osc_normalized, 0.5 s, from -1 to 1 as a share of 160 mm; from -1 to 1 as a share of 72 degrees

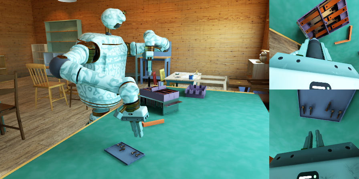R 490 -436 66, 15 15 -98, -99 5 -14, 12. L 343 93 268, -1 0 -100, 35 -94 0, 37. Base. Camera 800 -1144 445, -41 88 -23, 91 41 -1

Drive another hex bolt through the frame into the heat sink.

[-0.003, -0.329, -0.076, -0.077, 0.128, -0.290, 0.79, -0.003, 0.005, -0.069, 0.000, 0.000, 0.000, 0.51, 0.000, 0.000, 0.000]
